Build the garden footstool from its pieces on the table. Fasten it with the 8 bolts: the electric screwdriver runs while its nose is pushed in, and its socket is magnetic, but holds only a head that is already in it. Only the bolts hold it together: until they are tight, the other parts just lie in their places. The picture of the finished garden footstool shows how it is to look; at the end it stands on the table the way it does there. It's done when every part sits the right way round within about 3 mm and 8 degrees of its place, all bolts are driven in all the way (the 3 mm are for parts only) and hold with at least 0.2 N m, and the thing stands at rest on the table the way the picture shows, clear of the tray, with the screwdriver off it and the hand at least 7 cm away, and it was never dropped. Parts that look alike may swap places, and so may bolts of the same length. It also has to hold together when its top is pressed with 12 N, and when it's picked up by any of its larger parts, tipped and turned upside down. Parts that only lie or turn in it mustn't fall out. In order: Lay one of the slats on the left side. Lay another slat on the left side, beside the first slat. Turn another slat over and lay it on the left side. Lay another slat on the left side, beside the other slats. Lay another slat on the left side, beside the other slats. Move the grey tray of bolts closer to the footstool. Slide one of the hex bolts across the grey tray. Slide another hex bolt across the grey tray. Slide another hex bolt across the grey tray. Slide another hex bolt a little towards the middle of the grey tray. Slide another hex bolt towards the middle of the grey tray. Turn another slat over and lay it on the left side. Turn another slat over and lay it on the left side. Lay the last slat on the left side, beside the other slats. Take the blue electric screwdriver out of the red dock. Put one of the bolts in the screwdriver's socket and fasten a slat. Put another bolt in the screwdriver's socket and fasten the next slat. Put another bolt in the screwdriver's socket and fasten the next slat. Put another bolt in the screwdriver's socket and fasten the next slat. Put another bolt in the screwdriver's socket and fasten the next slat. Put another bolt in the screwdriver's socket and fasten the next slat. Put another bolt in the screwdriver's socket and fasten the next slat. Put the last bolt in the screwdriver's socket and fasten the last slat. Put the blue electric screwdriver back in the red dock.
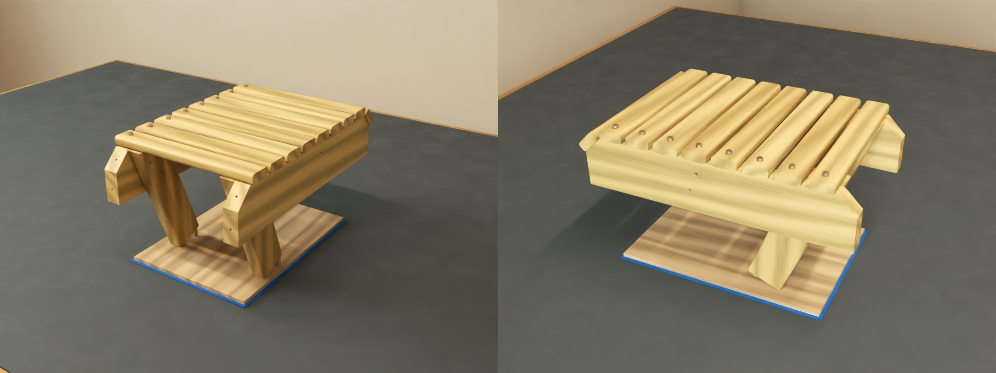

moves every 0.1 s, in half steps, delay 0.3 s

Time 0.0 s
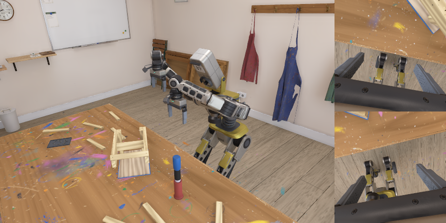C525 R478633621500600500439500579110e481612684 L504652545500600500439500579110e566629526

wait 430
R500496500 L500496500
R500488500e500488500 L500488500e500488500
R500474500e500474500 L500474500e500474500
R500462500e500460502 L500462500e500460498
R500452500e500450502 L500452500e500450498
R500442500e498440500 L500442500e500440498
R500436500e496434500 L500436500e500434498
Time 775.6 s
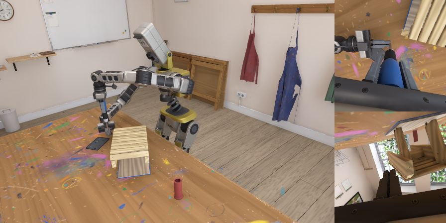C525 R395692582535507407594499535002e404676698 L395650582501600500513500401036e462594557

R502494500 L504506500
L504504502
R500494500
L500504504
L498504504
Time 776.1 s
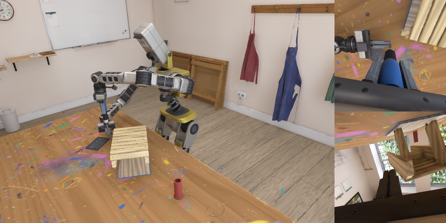C525 R395692582535507406594500535003e404676699 L395652582500600500513500401036e462594557

L496504502
L496502500
L500502500
L502500500
L502498500
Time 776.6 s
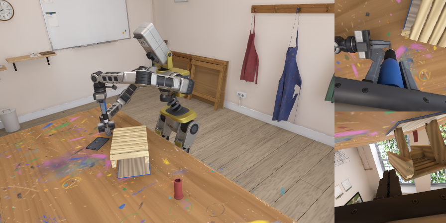C525 R395692582535507406594500535003e404676699 L395651582501600500513500401036e462594557

L500498500
hold
hold
hold
hold
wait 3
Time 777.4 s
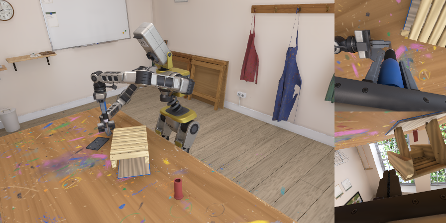C525 R395691582535507406594500535003e404676699 L395651582501600500513500401036e462594557

hold
hold
hold
hold
R500498500498500500500
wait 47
R500500500500500500515
R500500500500500500507
R500502500500500500497
R502502500500500500497
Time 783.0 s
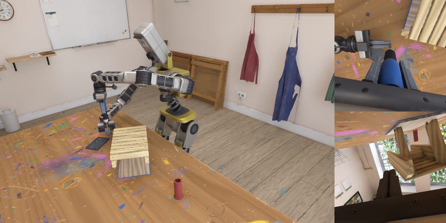C525 R395691582535506406594500535008e404676698 L395651582501600500513500401036e462594557

hold
R500500502500500500497
L500498500
R500500500
R500500500500500500495
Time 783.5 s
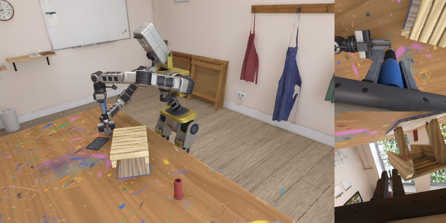C525 R395691581535506406594500535010e404676698 L395651582501600500513500401036e462594557

hold
R500500502500500500515 L500496500
R497500510502500500500 L500486500
R489502521506500500497 L502470500
R478504530524502498497 L506444498
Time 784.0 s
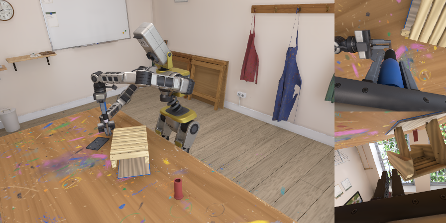C525 R395691582535506406594500535009e404676698 L395651582500600500513500401036e462594557

R468506536544502497497 L512418493
R463508537558506496497 L523406480
R460512535566510495497 L536406467
R460512531568514497497 L551416452
R458512529568516499497 L560428444
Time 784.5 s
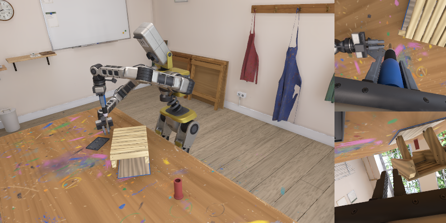C525 R390692588534527410594491533010e398668704 L396638581500600500513500401036e464590558

R458514529568520499497 L568444439
R458516529568522501497 L572456437e571478453
R458516527569526505500 L573468431
R460516527567526509500 L575474427
R460516527563528512500 L579482424
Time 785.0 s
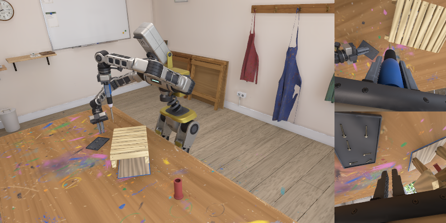C525 R379696597523575438597476508011e384646701 L411619567500600500513500401036e477581549

R462518525559526514500 L583488424
R469522520549522513500 L583494424e584510462
R477528514537518511500 L583498426
R487528509523512506500 L581506430
R496524504510504503500 L580514434e581520476
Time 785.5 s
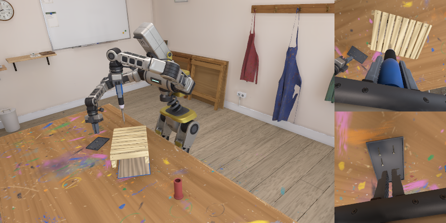C525 R368700604505599486596492474008e378639684 L432614547500600500513500401036e498580536

R502514502 L576526436e579516484
R502506500 L568536441
R500502500500500500500 L553546456
L534550474
L517540489
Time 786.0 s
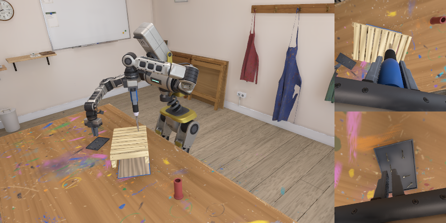C525 R365706605500600500594500466008e378640675 L454619529500600500513500401036e520585529

L506526498
L502512500
hold
hold
hold
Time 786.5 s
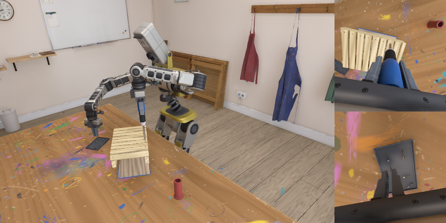C525 R365706605500600500594500466008e378640675 L460629523500600500513500401036e530592526

hold
hold
hold
hold
hold
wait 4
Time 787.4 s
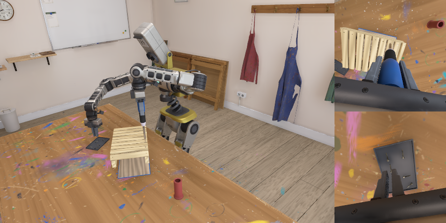C525 R365706605500600500594500466008e378640675 L460629523500600500513500401036e530593525

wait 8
L500500500
L500502498
L500506496
L500508498
L500508500
hold
L500500500
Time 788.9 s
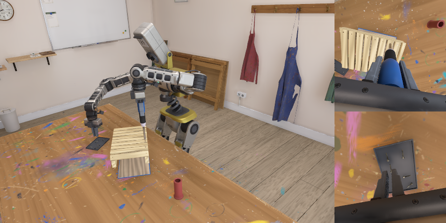C525 R365706605500600500594500466008e378640675 L460630523500600500513500401036e530593525

L500502500
L500504500
L500504500
L500502500
hold
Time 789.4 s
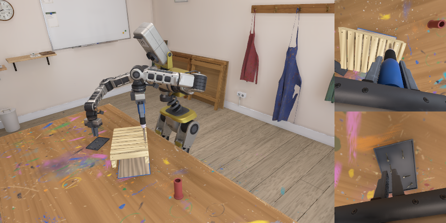C525 R365706605500600500594500466008e378640675 L460632523500600500513500401036e530594525

L502500500
hold
L500498500
hold
hold
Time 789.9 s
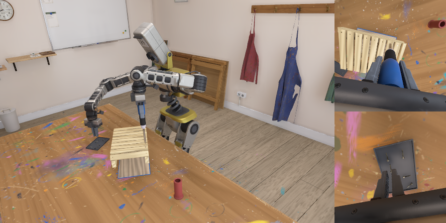C525 R365706605500600500594500466008e378640675 L460633523500600500513500401036e530594525

L500502500
L500504500
L500506500
L502504500
L502504500
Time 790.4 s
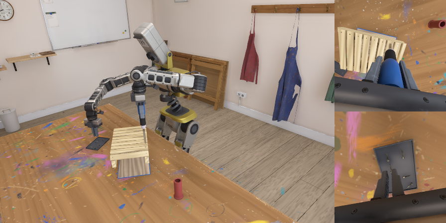C525 R365706605500600500594500466008e378640675 L460633523500600500513500401036e530594525

L500504500
L500504500
L500504500
L500506500
L500508500
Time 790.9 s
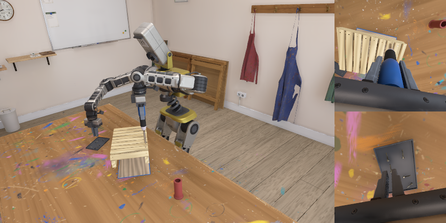C525 R365706605500600500594500466008e378640675 L460635523500600500513500401036e531595525

hold
L500508498
hold
L502508498
L502508500
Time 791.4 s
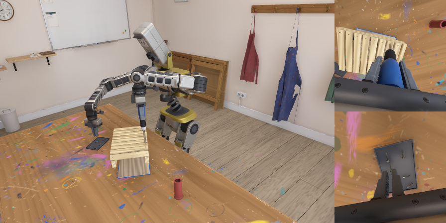C525 R365706605500600500594500466008e378640675 L460636523500600500513500401036e531595525

hold
hold
hold
hold
hold
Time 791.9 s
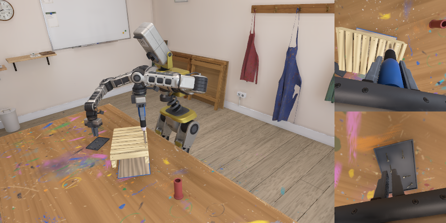C525 R365706605500600500594500466008e378640675 L460636523500600500513500401036e531596525

Le482562479
L500508498
R500500498
L502508498
hold
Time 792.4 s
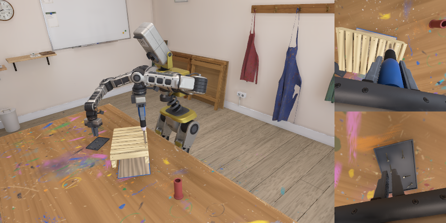C525 R365706605500600500594500466008e378640675 L460636523500600499512499401036e530599523

hold
hold
hold
L500508498
hold
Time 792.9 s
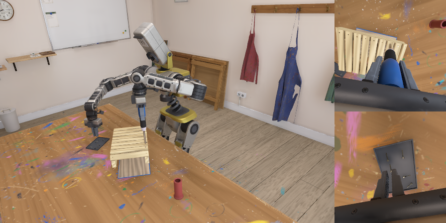C525 R365706605500600500594500466008e378640675 L460636523500600500513500401036e529603522

hold
L500510500
hold
hold
hold
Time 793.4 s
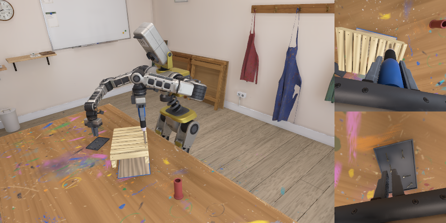C525 R365706605500600500594500466008e378640675 L460637523500600500513500401036e529603522

hold
hold
hold
L502510498
hold
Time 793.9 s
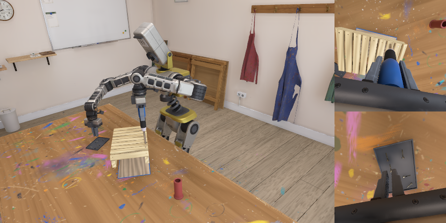C525 R365706605500600500594500466008e378640675 L460637523500600500513500401036e529604522

R500502500
R500506500 L500508500
R500514498
R500526498500502500500
R500532498 L500510498
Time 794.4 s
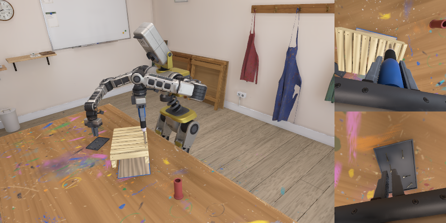C525 R365706605500600500594500466008e378640675 L460637523500600500513500401036e529604522

R498534498
R500532498
R500528500
R500520500
R500514500
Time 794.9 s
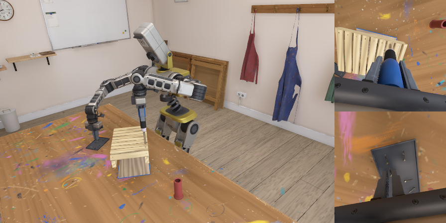C525 R365712605500600500594500466008e379643674 L460637523500600500513500401036e529604522

hold
R498504500 L500510500
R498504500500502500497
hold
hold
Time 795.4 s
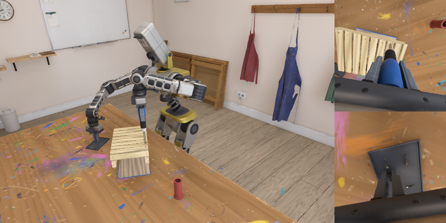C525 R365717605500600500594500466008e380645673 L460637523500600500513500401036e529604522

hold
L500510498
hold
hold
hold
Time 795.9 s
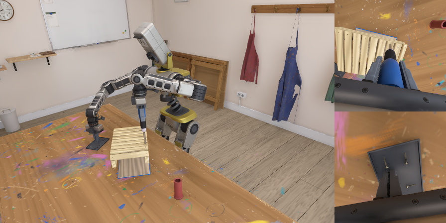C525 R365717605500600500594500465003e380645673 L460638523500600500513500401036e529604522

hold
hold
hold
hold
hold
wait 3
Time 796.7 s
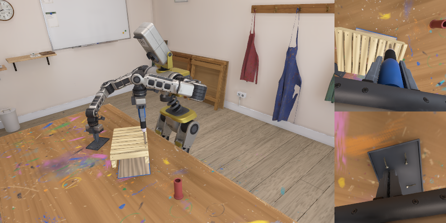C525 R365717605500600500594500465003e380645673 L460638523500600500513500401036e529604522

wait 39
R500496500 L500506500
R500484500 L500500500
R508466493490494497500 L500490500
R517450487473486492500 L502480500
R527448482461480489500 L493456509
R533454480451478487500 L480426523e471446512
R534466478445476488500 L459426539e459426521
